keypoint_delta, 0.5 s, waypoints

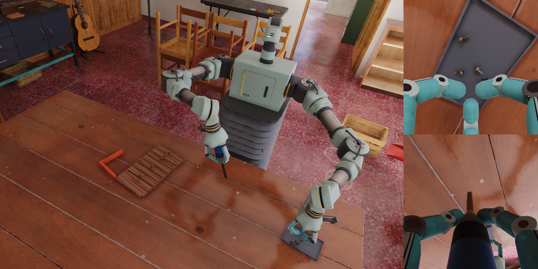R 141 774 787, 31 95 -7, 94 -30 16, 21, tips 0 -18 146, 16 8 146, -17 8 146. L 471 957 569, 0 100 0, 41 0 -91, 14, tips 0 15 132, 13 -8 132, -13 -7 132. Base. Camera 997, 5 64 77, 100 -8 0

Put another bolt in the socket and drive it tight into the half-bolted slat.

R500499500514495503486504498t498518490i473487481m529485479 L506498517462500502537500500t500500500i500500501m500499500 B500500500
